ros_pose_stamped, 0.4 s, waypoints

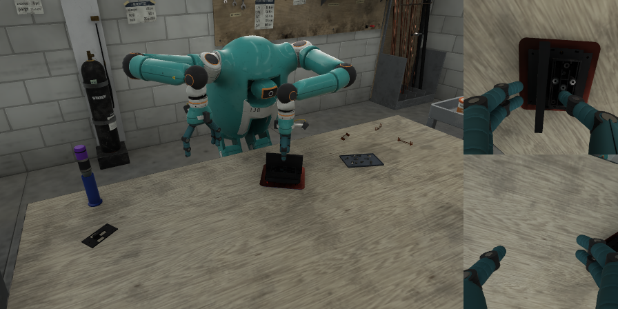R 440 -403 184, 0 0 -100, -31 95 0, 99, tips 0 -59 145, 12 58 147, -12 58 147. L 451 -80 86, 1 0 -100, 82 -58 1, 49, tips 0 34 145, 12 -32 146, -12 -33 146. Base. Camera 1363 -690 664, -81 35 -47, 41 91 -3
right_pose: {position: {x: 0.4403, y: -0.4028, z: 0.1838}, orientation: {x: -0.159, y: 0.987, z: -0.001, w: 0.002}}
right_gripper: {position: 0.0995}
right_thumb: {thumb_x: 0.0000, thumb_y: -0.0587, thumb_z: 0.1454}
right_index: {index_x: 0.0115, index_y: 0.0577, index_z: 0.1465}
right_middle: {middle_x: -0.0115, middle_y: 0.0581, middle_z: 0.1466}
left_pose: {position: {x: 0.4513, y: -0.0799, z: 0.0856}, orientation: {x: 0.888, y: 0.460, z: 0.005, w: 0.004}}
left_gripper: {position: 0.0492}
left_thumb: {thumb_x: 0.0000, thumb_y: 0.0338, thumb_z: 0.1451}
left_index: {index_x: 0.0115, index_y: -0.0325, index_z: 0.1463}
left_middle: {middle_x: -0.0115, middle_y: -0.0325, middle_z: 0.1463}
base: {forward: 0.0000, left: 0.0000, turn_left: 0.000}

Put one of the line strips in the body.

right_pose: {position: {x: 0.4404, y: -0.4026, z: 0.1839}, orientation: {x: -0.159, y: 0.987, z: -0.001, w: 0.002}}
right_gripper: {position: 0.0997}
right_thumb: {thumb_x: 0.0000, thumb_y: -0.0589, thumb_z: 0.1453}
right_index: {index_x: 0.0115, index_y: 0.0579, index_z: 0.1462}
right_middle: {middle_x: -0.0115, middle_y: 0.0580, middle_z: 0.1463}
left_pose: {position: {x: 0.4510, y: -0.0796, z: 0.1258}, orientation: {x: 0.888, y: 0.460, z: 0.005, w: 0.004}}
left_gripper: {position: 0.0893}
left_thumb: {thumb_x: 0.0000, thumb_y: 0.0538, thumb_z: 0.1451}
left_index: {index_x: 0.0115, index_y: -0.0535, index_z: 0.1463}
left_middle: {middle_x: -0.0115, middle_y: -0.0525, middle_z: 0.1463}
